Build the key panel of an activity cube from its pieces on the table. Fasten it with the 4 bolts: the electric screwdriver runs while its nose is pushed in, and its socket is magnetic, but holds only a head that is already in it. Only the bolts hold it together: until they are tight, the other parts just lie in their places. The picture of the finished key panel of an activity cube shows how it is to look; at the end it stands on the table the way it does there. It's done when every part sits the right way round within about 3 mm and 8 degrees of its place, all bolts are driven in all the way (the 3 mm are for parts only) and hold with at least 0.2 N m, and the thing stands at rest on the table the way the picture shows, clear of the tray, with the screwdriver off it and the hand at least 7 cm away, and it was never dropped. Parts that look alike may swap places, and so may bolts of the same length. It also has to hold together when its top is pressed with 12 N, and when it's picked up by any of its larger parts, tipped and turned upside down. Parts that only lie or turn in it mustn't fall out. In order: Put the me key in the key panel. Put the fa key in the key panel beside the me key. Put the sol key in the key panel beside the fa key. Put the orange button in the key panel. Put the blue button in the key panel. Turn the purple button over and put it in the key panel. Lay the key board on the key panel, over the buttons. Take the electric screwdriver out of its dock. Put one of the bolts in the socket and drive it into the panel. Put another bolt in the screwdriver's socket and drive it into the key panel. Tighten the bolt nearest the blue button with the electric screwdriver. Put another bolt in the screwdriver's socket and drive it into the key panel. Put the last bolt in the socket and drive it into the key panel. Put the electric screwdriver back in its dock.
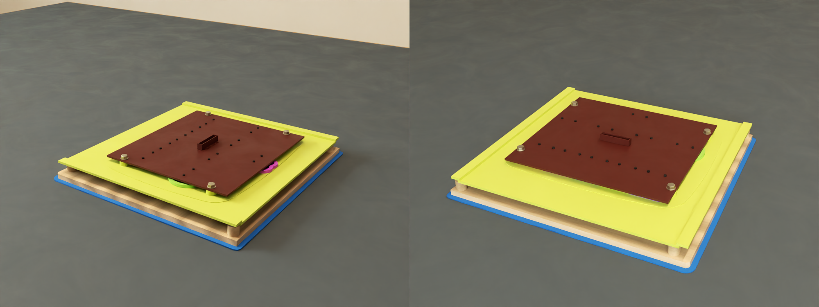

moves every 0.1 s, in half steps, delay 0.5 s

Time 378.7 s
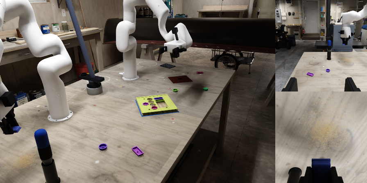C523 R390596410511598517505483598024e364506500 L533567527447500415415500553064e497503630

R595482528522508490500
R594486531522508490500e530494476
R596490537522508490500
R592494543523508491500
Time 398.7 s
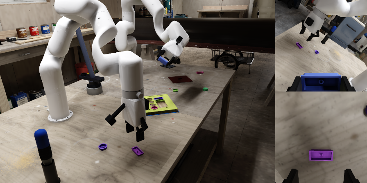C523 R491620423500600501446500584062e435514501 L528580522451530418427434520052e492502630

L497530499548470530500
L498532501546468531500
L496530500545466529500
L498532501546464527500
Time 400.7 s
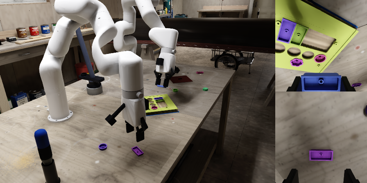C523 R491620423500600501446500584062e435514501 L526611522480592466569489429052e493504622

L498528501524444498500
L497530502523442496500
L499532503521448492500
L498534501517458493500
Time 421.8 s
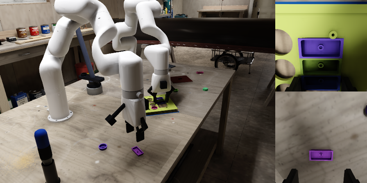C523 R491620423500600501446500584062e435514501 L526635523500600500599500517056e496513603

R501454502 L534476550500500500504
R500466500498500501500e487492505 L546482566
R498480501 L549490576
R499494503 L554494584
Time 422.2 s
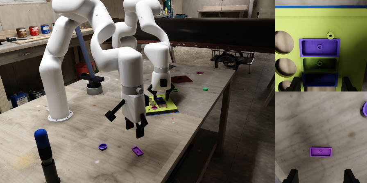C523 R491613422500600500446500584062e432512501 L527631525500600499599500517056e495511606

L553492583
R500500500 L555490582
L558494587
L556492583501502502503
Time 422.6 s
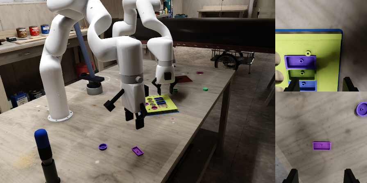C523 R492606423500600500445500584062e429510502 L536627538500600499599500517060e494506615

L551494579501502502503
L556492583500500500503
L553494583500500500497
L554492584
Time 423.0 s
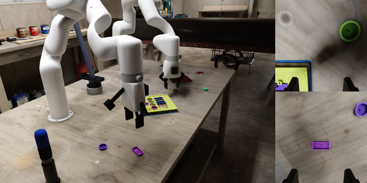C523 R491606423500600500446500584062e428510502 L548625556500600499599500517060e493504623

L553492583
L556490583502500499500
L556492583
L554492580
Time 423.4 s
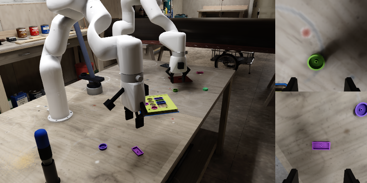C523 R491606423500600500446500584062e428510502 L559624574500600499599500516060e492502629

L556492583500500500504
L555492582
L555494582
L555494582
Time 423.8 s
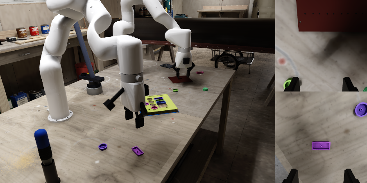C523 R491606423500600500446500584062e428510502 L570622591500600499599500516059e493502633

L556492583
L554490580500502500500
L555490586
L553492583
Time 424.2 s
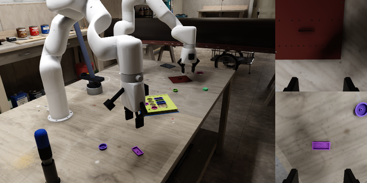C523 R491606423500600500446500584062e428510502 L582620609500600499599500515062e496503634

L553494583502500499503
L555492582
L553492583
L549498576
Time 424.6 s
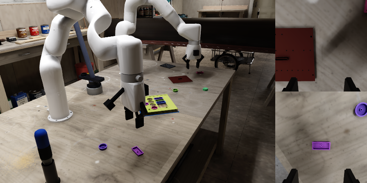C523 R491606423500600500446500584062e428510502 L594618627500600499599500515063e502504634

L543504565500502500496
L532508546
L521512532
L510514513
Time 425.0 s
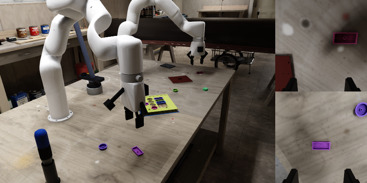C523 R491606423500600500446500584062e428510502 L606617645500600500599500515066e511508634

L504510502
L502504499
hold
hold
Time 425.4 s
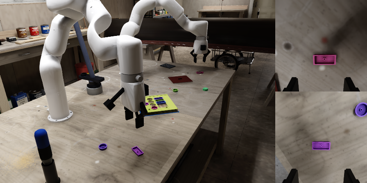C523 R491606423500600500446500584062e428510502 L613619656500600500599500514061e519512635

hold
hold
hold
R497508499
